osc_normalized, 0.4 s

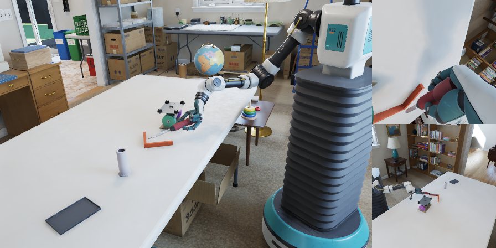R 620 -383 73, 94 -19 -28, -1 81 -59, 22, tips 16 30 124, 24 66 125, 7 69 125, -10 43 56, -22 42 50. Base. Camera 1350 684 682, -52 -74 -43, -81 59 -4

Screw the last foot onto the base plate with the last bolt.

[0.001, -0.109, 0.241, 0.100, 0.062, -0.155, 0.85, 0.000, 0.000, 0.000, 0.000, 0.000, 0.000, 0.000, 0.000, 0.000, 0.000, 0.000, 0.000, 0.000, 0.000, 0.000, 0.000, 0.000, 0.000]
